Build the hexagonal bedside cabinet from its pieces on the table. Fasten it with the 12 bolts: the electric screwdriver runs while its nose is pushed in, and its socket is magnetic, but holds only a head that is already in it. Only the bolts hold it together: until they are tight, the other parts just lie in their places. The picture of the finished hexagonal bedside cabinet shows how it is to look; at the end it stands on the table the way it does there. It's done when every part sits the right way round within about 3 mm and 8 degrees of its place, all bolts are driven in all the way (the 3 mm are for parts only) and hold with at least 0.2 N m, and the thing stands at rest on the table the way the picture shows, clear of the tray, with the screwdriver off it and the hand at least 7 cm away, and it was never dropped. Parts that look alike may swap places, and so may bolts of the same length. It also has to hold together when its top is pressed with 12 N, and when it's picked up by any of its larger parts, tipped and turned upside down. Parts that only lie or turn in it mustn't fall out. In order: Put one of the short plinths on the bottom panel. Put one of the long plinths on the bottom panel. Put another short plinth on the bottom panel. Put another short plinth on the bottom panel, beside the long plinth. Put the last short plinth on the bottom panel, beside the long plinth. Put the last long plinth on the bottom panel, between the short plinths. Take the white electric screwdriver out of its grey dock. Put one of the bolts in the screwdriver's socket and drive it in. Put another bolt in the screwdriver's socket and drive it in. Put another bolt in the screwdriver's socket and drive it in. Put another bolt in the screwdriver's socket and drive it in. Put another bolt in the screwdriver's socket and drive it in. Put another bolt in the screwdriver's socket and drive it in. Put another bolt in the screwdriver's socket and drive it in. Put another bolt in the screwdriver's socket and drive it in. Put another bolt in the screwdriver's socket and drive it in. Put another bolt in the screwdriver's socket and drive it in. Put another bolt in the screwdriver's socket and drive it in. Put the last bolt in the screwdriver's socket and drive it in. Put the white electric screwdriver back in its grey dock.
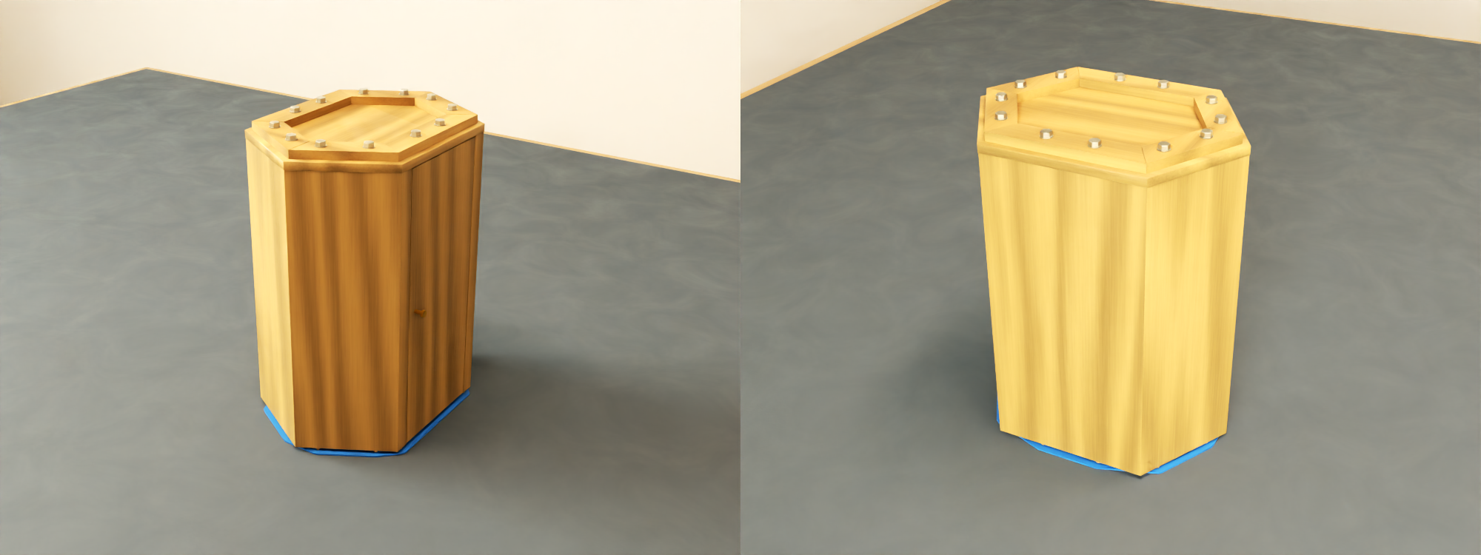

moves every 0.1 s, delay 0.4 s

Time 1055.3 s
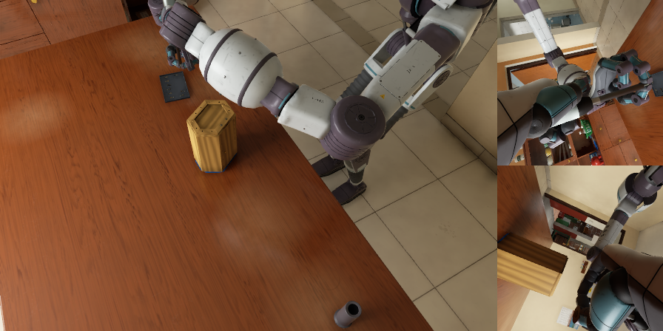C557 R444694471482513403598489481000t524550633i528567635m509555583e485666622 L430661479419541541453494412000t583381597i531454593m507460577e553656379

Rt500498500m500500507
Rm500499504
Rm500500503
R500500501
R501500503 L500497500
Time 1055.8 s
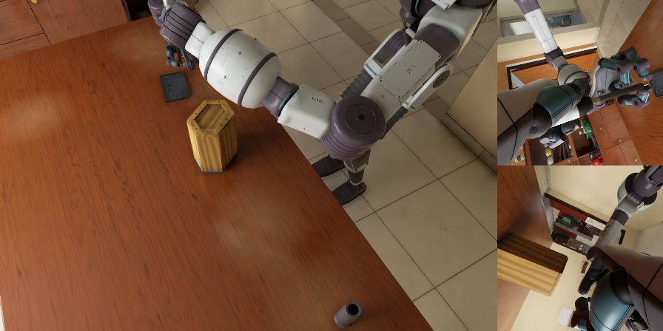C557 R444694471482514403598489481000t524544633i527573635m509554588e485666622 L430661480419541541453494412000t583381597i531454593m507460577e553656379

R501499505m500500501 L500495499
R502498508500501499500 L501492498
R503498511499503498500 L503491494
R504499513498505496500 L507490488500499499500
R504500511498508494500 L511491479500498499500
R505501508497512492500 L514493469500497500500
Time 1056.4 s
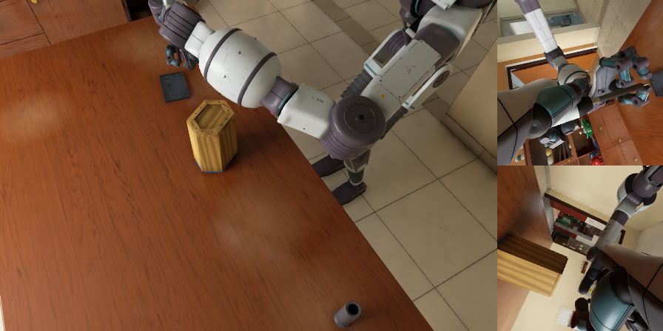C557 R444694472482514403598489481000t524543633i527574635m509554592e485666623 L430661479419541541453494412000t583381597i531454593m507460577e553656379

R507502504497514490500 L517496460500497500500
R507504501497515489500 L520499452500496499500
R506505498497515488500 L522501449499496499500e537499474
R505505495497515487500 L522505448499496499500
R505505493498515487500 L521507449500496499500
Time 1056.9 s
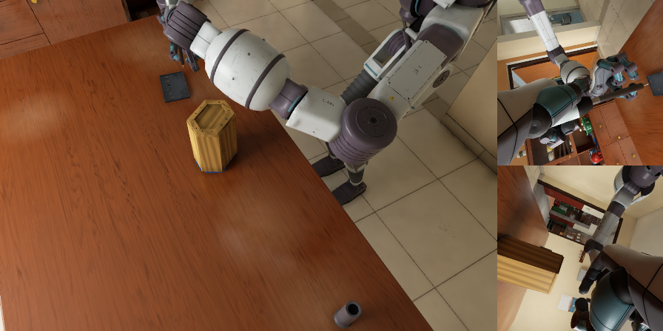C557 R445694478472513405593480470000t524543633i527574635m509554593e491666631 L433657471418541539455494411000t583381597i531454593m507460577e559654374

R504504492499515487500 L521508449500496499500
R504503492500514486500 L520509451500496499500
R503503492501513485500 L519511456499497499500
R503503492502513485500 L517514465499497499500e529504489
R502503492502513485500 L513515473500497499500
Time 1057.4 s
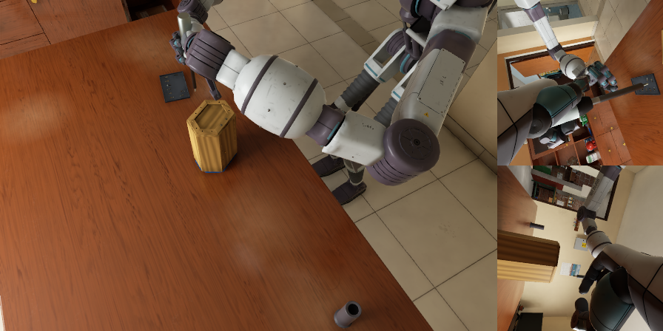C557 R447696476451518415576460448000t524543633i527574635m509554593e497671637 L444658445415541533462494408000t583381597i531454593m507460577e578656361

R502503492502512485500 L509516481500498499500
R502503492503511485500 L506514488
R501502491504511485500 L503510493
R501502491505511484500 L501507497500499499500
R500502491506510483500e503534478 L500504499
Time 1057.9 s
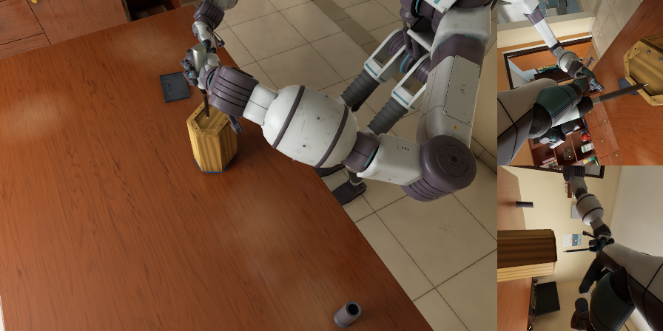C557 R448699473440535429549445432000t524543633i527574635m509554593e502681637 L453664424413541527467494406000t583381597i531454593m507460577e594660355

R500501491506509484500 L501502500
R499501490507509484500
R499501491508508484500
R499502491509507483500
R499502491509507484500
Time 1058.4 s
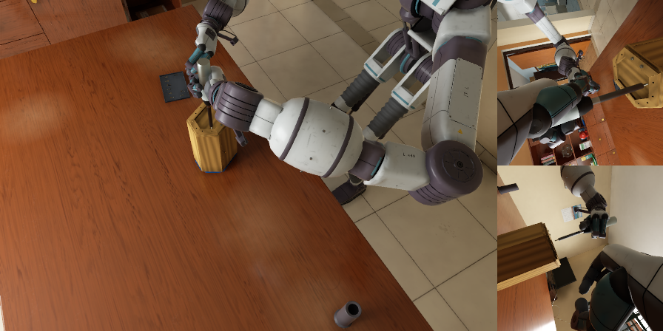C557 R449701469441558444518442421000t524543633i527574635m509554593e505698629 L455670421413541526469494405000t583381597i531454593m507460577e598662354

R499502490510506484500
R499502491510505484500
R499502491511504484500e477488472
R498503491512503484500
R498502490512503484500
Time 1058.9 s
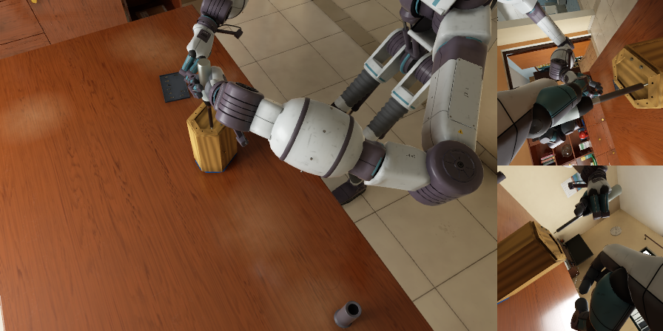C557 R449704465455580461492453412000t524543633i527574635m509554593e499704616 L455670421413542526469494405000t583381597i531454593m507460577e598662354

R497503491512502484500
R497503492512502485500
R497503494511501487500
R499503495509500490500
R500502497507500493500
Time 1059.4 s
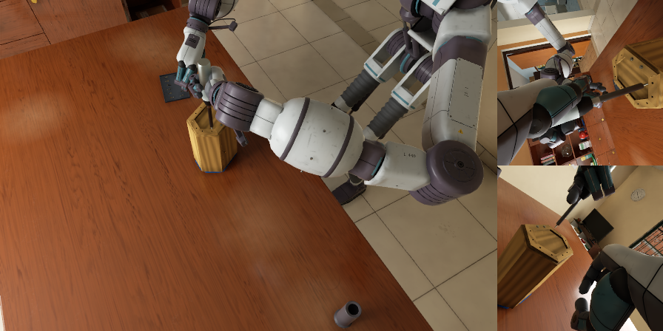C557 R449706461478596481475476406000t524543633i527574635m509554593e488699601 L455670421413542526469494405000t583381597i531454593m507460577e598662354

R500500498504500496500
R500500499
hold
hold
hold
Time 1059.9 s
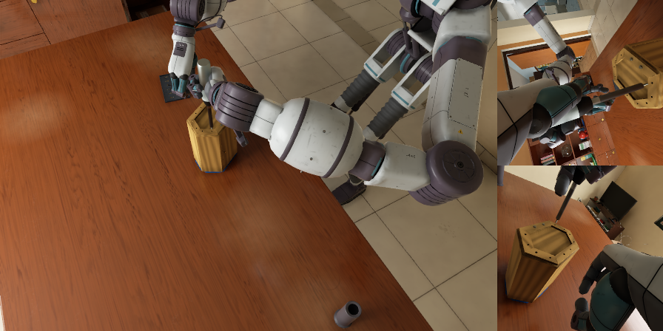C557 R449708459499600498471498404000t524543633i527574635m509554593e481695588 L455670421413542526469494405000t583381597i531454593m507460577e598662354

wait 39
R499501502500499500500 L500500500
R498503506500498500500t500502499i500498499m500500499 L500501500
R495508512500496500500t501505498i501496498m500499496 L500502499
R493513519500493500500 L499503499
R490519527500490500500i500497499m500500496 L499503500
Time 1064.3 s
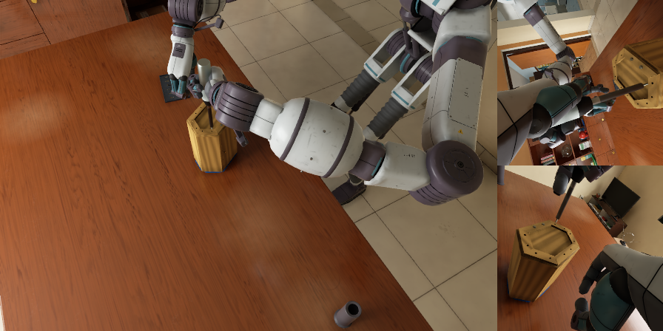C557 R449708459500600500471500404000t524543633i527574635m509554593e481695587 L455670421413542526469494405000t583381597i531454593m507460577e598662354

R486524535499487500500t500502500i500498500m500500496
R484527539499486499500m500500496
R484528541500485499500t499497502i499502502m500500499 L501500500
R485528540500485500500m500501507
R486529539500485500500 L500500500
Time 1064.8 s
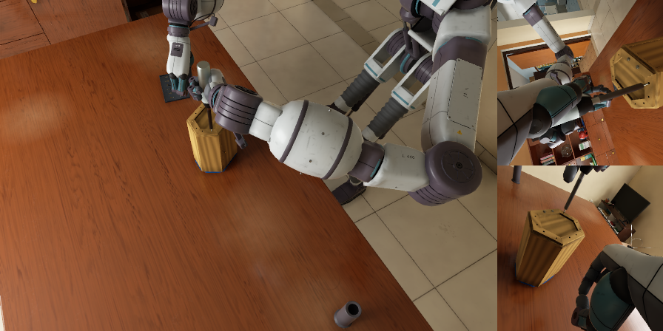C557 R446715468499600500483500402000t525548631i528569633m509554588e483695594 L455671420413542526469495405000t583381597i531454593m507460577e598663354

R485529537500486500500t500499500
R485529536500486500500 L500499500
R486527533500487500500 L501500499
R489526528500488499500 L501500500
R492522520500491500500
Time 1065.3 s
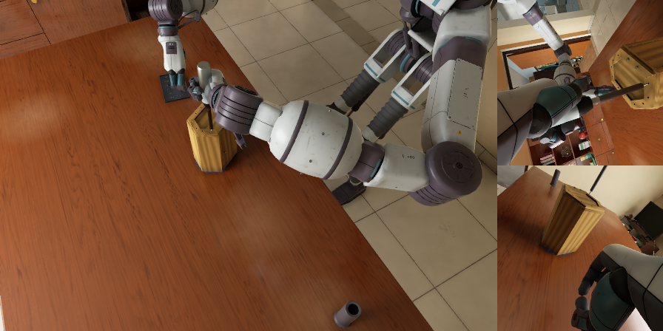C557 R438729488500600499509499400000t524546633i527571635m509554592e489696608 L455672421413542526469494405000t583381597i531454593m507460577e598663354

R494518514501493500500e500500501 L500500500
R496513508501496500500
R497508504501498500500 L501500500
R499505501
hold
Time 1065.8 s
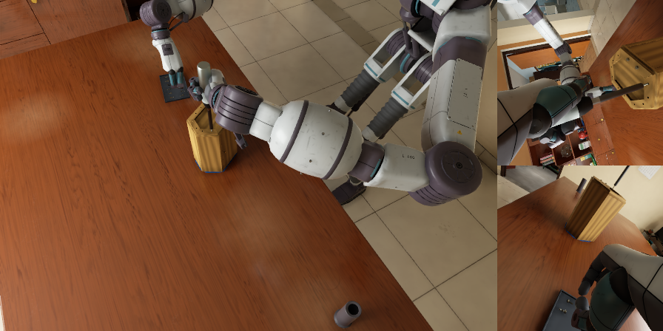C557 R432742502500600497529497404000t524545633i527571635m509555593e492698612 L455672421413542526469494405000t583381597i531454593m507460577e598663354

L500500500
L499500500
L499500499
L501500498
L502500499
L502500501
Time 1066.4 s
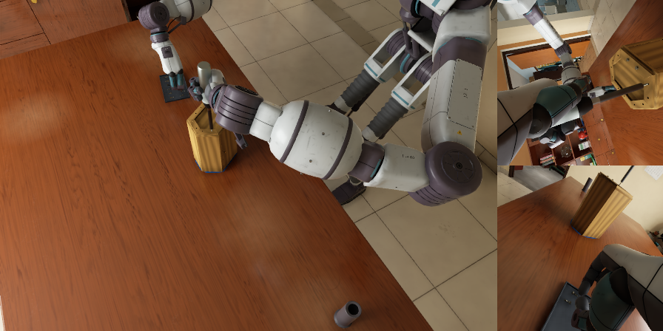C557 R431746504501600498532498405000t524545633i527571635m509555593e492698611 L455672421413542526469494405000t583381597i531454593m507460576e598663354

L501499502
L500499502
L499499501
L499500500
L499500499
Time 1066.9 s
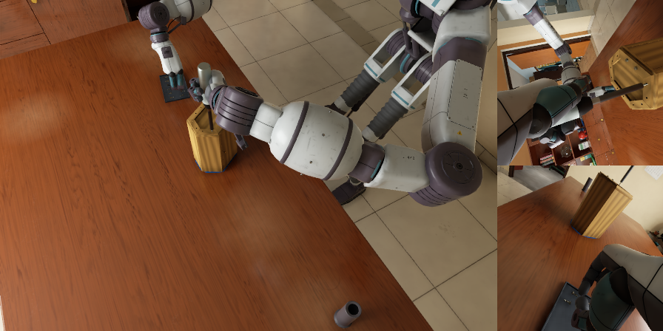C557 R431746504501600498532498405000t524545633i527571635m509555593e492698611 L455672420413542526469494405000t583381597i531454593m507460576e598664354

L500500499
hold
hold
hold
hold
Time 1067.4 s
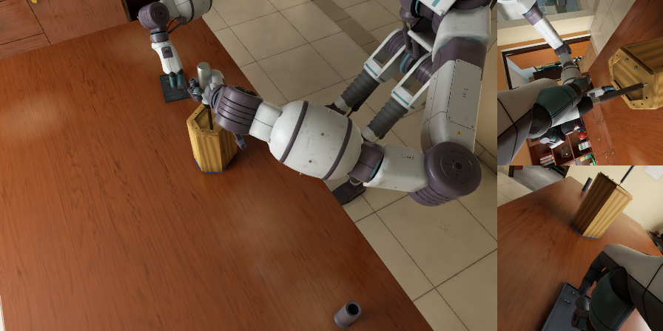C557 R431746504500600498532498405000t524545633i527571635m509555593e492698611 L455672420413542526469494405000t583381597i531454593m507460576e598664354

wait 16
L500501500
L501504500
L501507500
L500508500
L500508500i501499493
hold
L500504500
hold
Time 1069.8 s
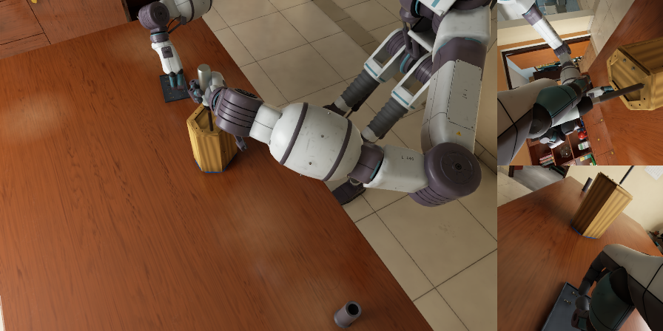C557 R431746504500600498532498405000t524545633i527571635m509555593e492698611 L455674420413542526469494405000t583381597i531454593m507460576e598664354

L500504500500500501500i500499493
hold
R500500500
hold
hold
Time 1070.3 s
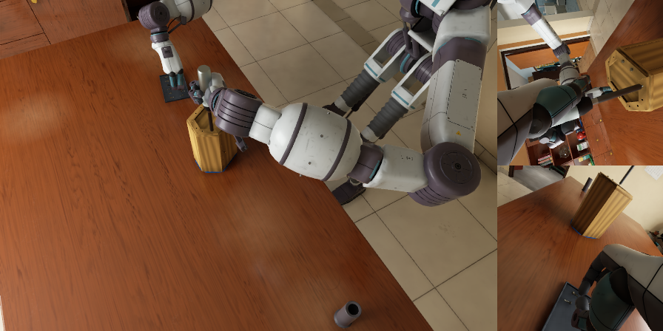C557 R431746504500600498532498405000t524545633i527571635m509555593e492698611 L455675420413543526469494405000t583381597i531455593m507460576e598664354

Le501512503
L500504500
R502503500
R504508500 Li501499493
R505513501 L499505500
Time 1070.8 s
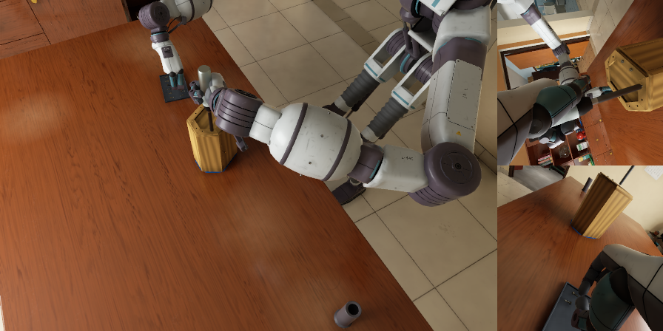C557 R431745504500600498532498405000t524545633i527571635m509555593e492698611 L455675420413543526469494405000t583381597i531455593m507460576e598664354

R506517501
R505517501
R504515500 L500504500
R501510500
R500506500
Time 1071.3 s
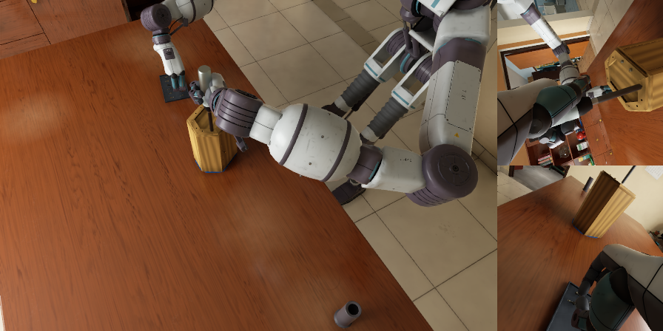C557 R433749504501600498532498405000t524545633i527571635m509555593e494699612 L455675420413542526469494405000t582381597i531455593m507460576e598667355

L500505500
hold
hold
hold
hold
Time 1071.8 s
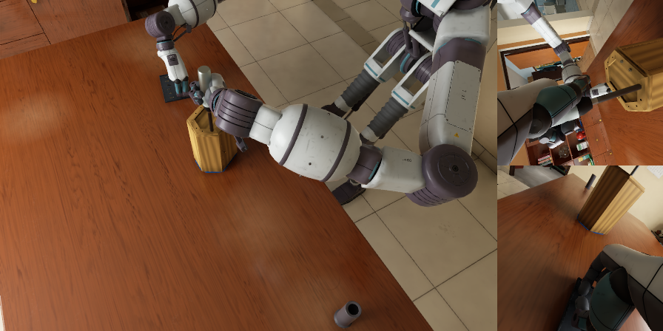C557 R434755505500600498532498405000t524545633i527571635m509555593e495701612 L455675420413543526469494405000t582381597i531455593m507460576e598667355

L500505500
R500501500
R500502500
hold
R500503500
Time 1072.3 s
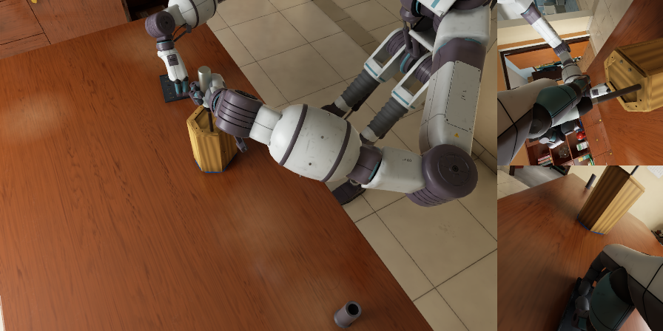C557 R434755505500600498532498405000t524545633i527571635m509555593e495701612 L455675420413543526469494405000t582381597i531455593m507460576e598667355

Rt500502500i500498500 L499505500
R500503500t500505500i501496501
hold
Rt500504500i500496501
Rt500500499i500499500
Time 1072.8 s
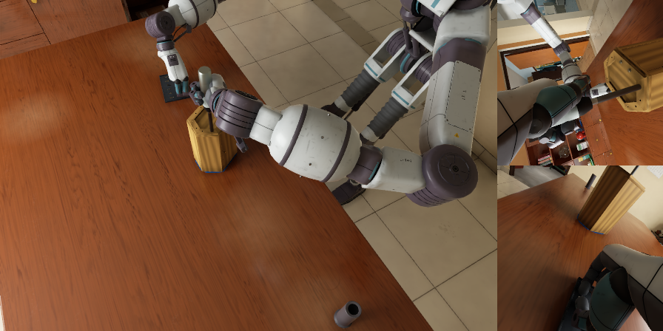C557 R434755505500600498532498405000t524545633i527571635m509555593e495701612 L455676420413542526469494405000t582381597i531455593m507460576e598667355

Rt500503498i500497499m500500497
Rt501504498i501496498m500499496 L499505501
Rm500500496
Rm500500496 L500505500
Rm500500496 Li501499493
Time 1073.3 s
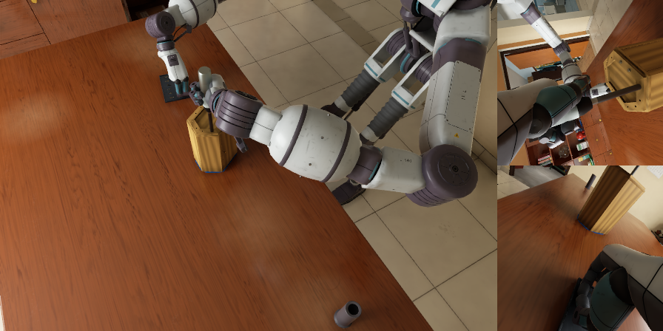C557 R434755504501600498532498405000t524549633i528566635m509555593e495701612 L455676420413542526469494405000t582381597i531455592m507460576e598667355

Ri500497499m500500496 Li501499493
Rm500500496 L499505501
Rt500502499i500498499m500500496
Rm500501498 L499505500
L499505500
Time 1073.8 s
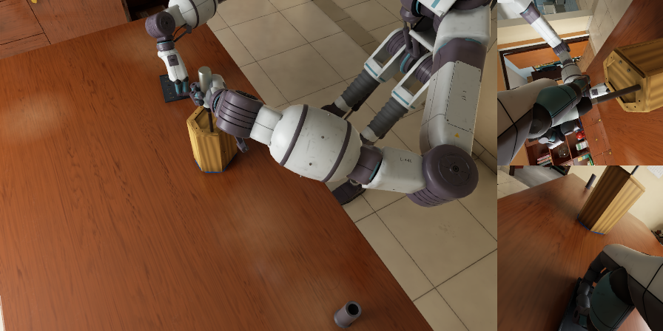C557 R434755505501600498532498405000t524550633i528566634m509554586e495701612 L455676420413543525469494405000t582381597i531455592m507460575e598667355

Rm500500501e510524489
hold
hold
L499505500
Rm500500501
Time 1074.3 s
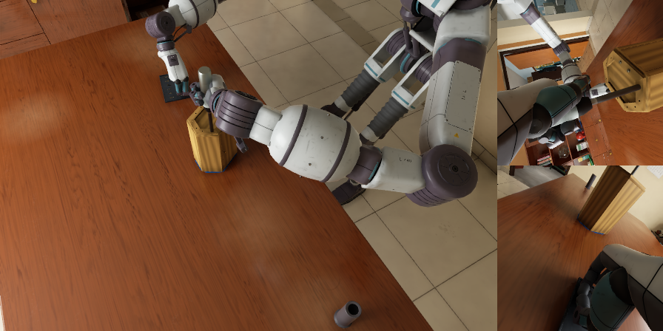C557 R434755505501600498532498405000t524550633i528566634m509555581e495701612 L455676420413543526469494405000t582381597i531456591m507460575e598667355

hold
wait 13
R499502500 L499505499502500500500
R499500500 L497505496505500499500
R499497500 L494505492509500496500
R498494500 L491506487513500493500
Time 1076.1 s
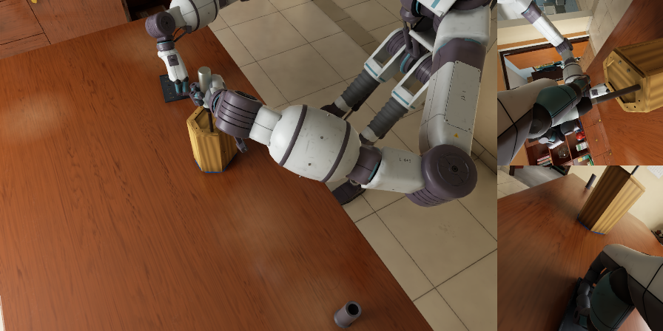C557 R434755505500600498532498405000t524550632i528566634m509555583e497707610 L455676420413543526469494405000t582381597i531456591m507460575e598667355

R497490499 L489506484515500491500
R495487499 L488509483517500490500
R495485499 L488509484517500491500
R494486499 L490509485515499492500
R495489499 L492506488512499494500
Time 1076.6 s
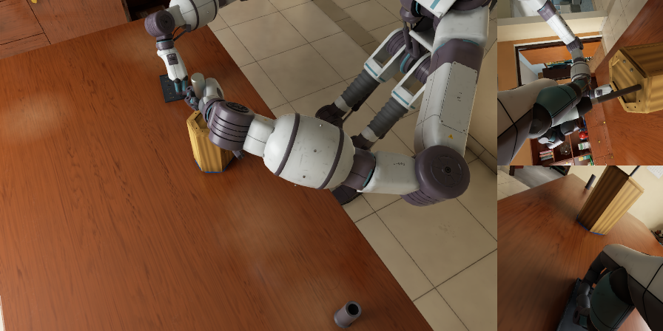C557 R434753505500600498532498405000t524550633i528566634m509555583e497706610 L453677417417546531469509405000t582381597i531456591m507460575e595669356

R496492499t501503499 L494503493508499496500
R498495499 L496498496
L498494498
Ri500498500 L500492499
L500493499
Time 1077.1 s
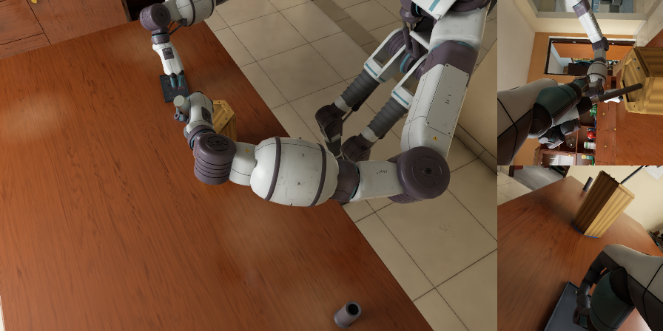C557 R431747504500600498532498405000t524550633i528566634m509555583e495704609 L448680410424549543473537411000t583381597i531456591m507460575e589675360

L500494499
Ri501498499
Rt501505497i501497498m500500498
Ri501496498m500501497
hold
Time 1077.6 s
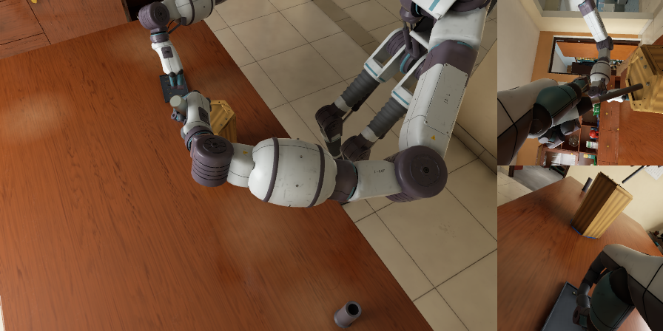C557 R431746504500600498532498405000t524550633i528566635m509555583e494704608 L447677409424548544473538412000t583381597i531456591m507460575e588675361

Rm500501498
hold
Rm500500499
hold
hold
hold
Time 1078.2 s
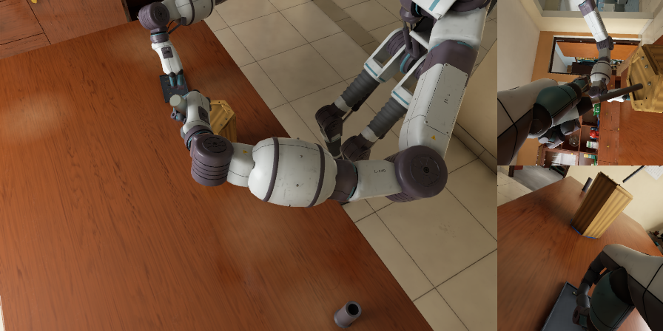C557 R431746504500600498532498405000t524550633i528565635m509556580e494704608 L447677409424548544473538412000t583381597i531456591m507460575e588674361

hold
hold
hold
hold
hold
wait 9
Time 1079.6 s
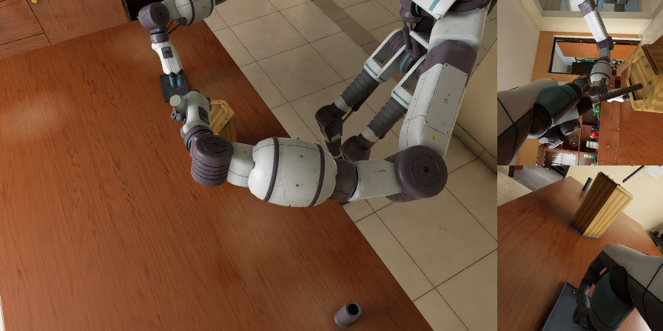C557 R431746504501600498532498405000t524550633i528565635m509556579e494704608 L447677409424548544473538412000t583381597i531456591m507460575e588674361

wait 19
Rt501504498i500497498
Rt501503499i500498499m500500501
Rm500499502
Rm500499503
hold
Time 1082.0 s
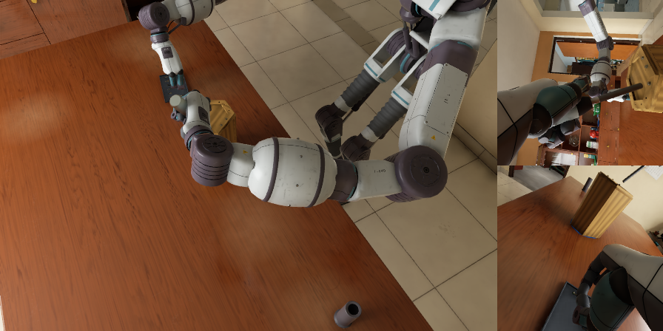C557 R431746504501600498532498405000t524550633i528565635m509556579e494704608 L447677409424548544473538412000t583381597i531456591m507460575e588674361

R500497500499499501500m500500502 L499497500
R501494500497498503500 L498494501499500500500
R501488500495497505500 L495489505497499500500
R502483500493496507500 L492485510496498501500
R503476498490495510500 L487480519494497502500
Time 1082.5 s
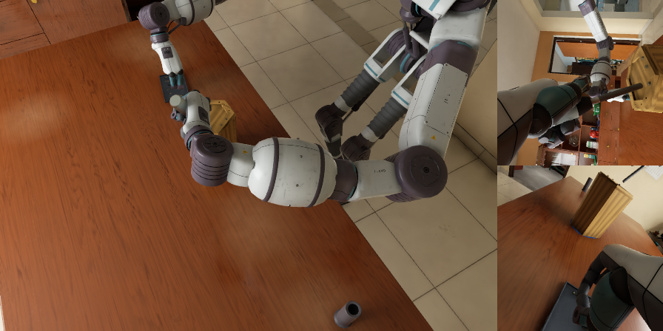C557 R431746504500600498532498405000t524550633i528566635m509555582e494704608 L447677409424548544473538412000t583381597i531456591m507460575e588674361

R504473496488494512500 L482479526492495503500
R504472495488493513500 L477476534491494504500
R504472494487493513500 L475478539490494504500e480475505
R505473491487493513500 L474480542490494504500
R505473490487493513500 L473483543490494504500
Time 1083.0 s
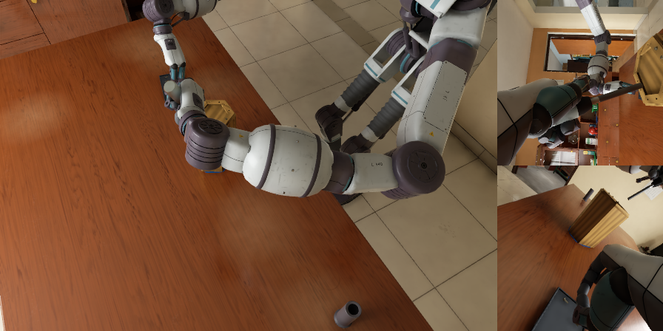C557 R431737502488598486539491408000t524550633i528566635m509555583e497703613 L442670414422549538475532409000t583381597i531456591m507460575e585671361

R504475488487493513500 L474487544490494504500
R503476487487493512500t500503499e506507503 L474488544490494504500
R503477485487493513500 L475491543490494504500
R503478484487493513500 L477495540491495503500
R503478482487493513500 L481499534492495503500e479472514
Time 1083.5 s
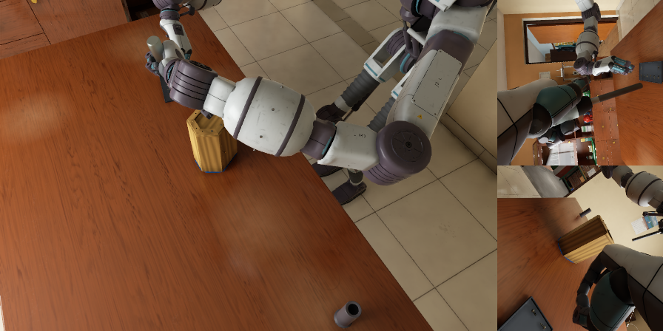C557 R433723497470587462553483417000t524550633i528566635m509555583e502704619 L428661433415548522483514402000t583381597i531456591m507460575e574660364

R503479481487493513500 L485503528494496503500
R502482480488493513500 L489505520495497502500
R501482478487493513500 L493507513497498501500
R500483478487493513500 L497507507
R500484477487493513500 L499506503
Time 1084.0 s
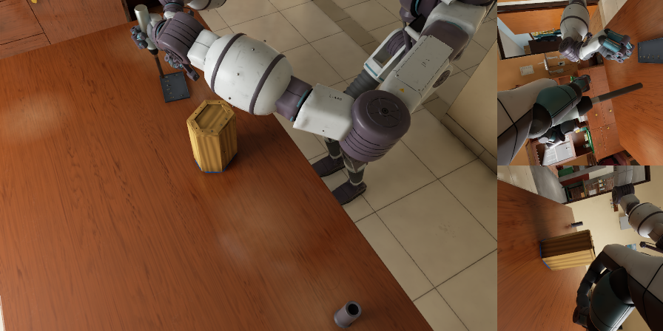C557 R433710488458568440567479429000t524551633i528566635m509555583e505710618 L416658453410544506492497400000t583381597i531456591m507460575e560646372

R499485476487493513500 L500502500
R498487475487494513500
R496491475488494512500
R494495476489495512500
R494497479491496509500
